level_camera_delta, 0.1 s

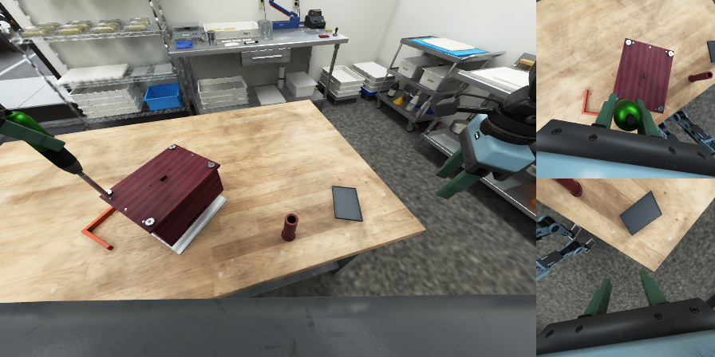R 365 286 232, 0 100 0, 49 0 87, 50. L -408 208 268, 21 90 38, 87 0 -49, 32. Base. Camera 1349, 0 77 64, 100 0 0

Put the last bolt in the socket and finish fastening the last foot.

R500500500 L500502500500500500468 B500500500
